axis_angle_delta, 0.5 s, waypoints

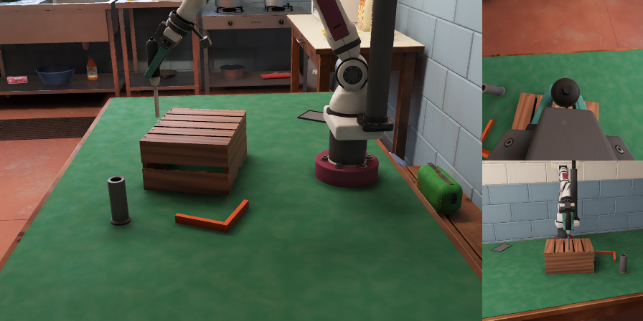R 523 -87 1040, 56 -9 -82, -16 -99 0, 31. Camera 329 1348 1376, -3 -92 -39, -100 4 -2

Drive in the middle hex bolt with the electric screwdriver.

position: -0.2 0.1 -0.2; rotation: -0.88 -0.07 -0.46 0.1; gripper: 0.0
